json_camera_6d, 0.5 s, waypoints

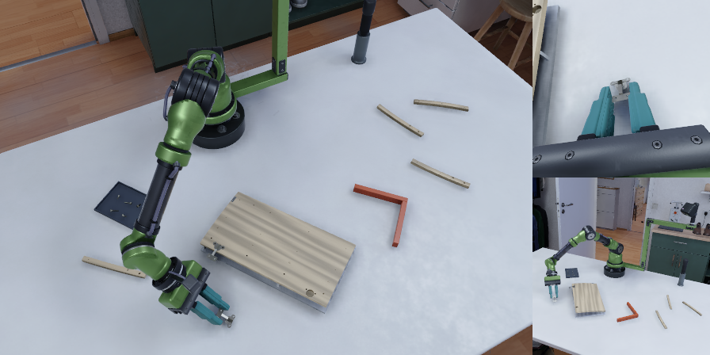R -100 279 960, 64 65 41, -40 74 -53, 23. Camera 967, 0 -59 -81
{"arm": {"position": [-0.100, 0.279, 0.960], "rotation": [0.654, -0.175, -0.736, -0.404, 0.742, -0.535], "gripper": 0.023}}

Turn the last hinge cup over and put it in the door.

{"arm": {"position": [-0.099, 0.286, 0.969], "rotation": [0.905, 0.226, -0.360, -0.399, 0.742, -0.538], "gripper": 0.020}}
